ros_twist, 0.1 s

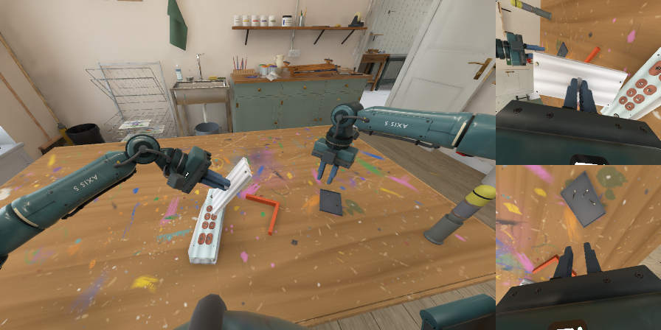R 493 -341 903, -4 4 -100, -79 -62 1, 22. L 471 -16 948, -1 -79 -62, -1 62 -79, 6. Base. Camera 115 -16 1275, 79 -15 -60, -18 -98 0

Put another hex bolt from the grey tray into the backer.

right_twist: {linear: {x: 0.019, y: -0.134, z: -0.100}, angular: {x: -0.39, y: -0.01, z: -1.25}}
right_gripper: {position: 0.022}
left_twist: {linear: {x: 0.000, y: 0.000, z: 0.000}, angular: {x: 0.00, y: 0.00, z: 0.00}}
left_gripper: {position: 0.000}
cmd_vel: {linear: {x: 0.000, y: 0.000}, angular: {z: 0.00}}
